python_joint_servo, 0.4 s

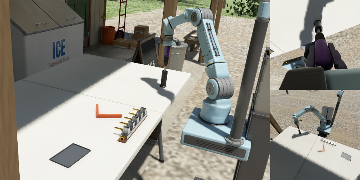R joints 47 34 4 79 -25 79 -54, 465 -404 241, 0 0 -100, -20 -98 0, 32. Torso joints 456. Base. Camera -20 1524 720, 31 -88 -36, -93 -36 9
arm.servo_j([0.825, 0.590, 0.065, 1.380, -0.432, 1.386, -0.946])
arm.gripper.move(0.032)
torso.move(0.456)
base.move(0.000, 0.000, 0.000)

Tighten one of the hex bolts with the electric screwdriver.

arm.servo_j([0.794, 0.497, 0.055, 1.290, -0.510, 1.615, -1.019])
arm.gripper.move(0.000)
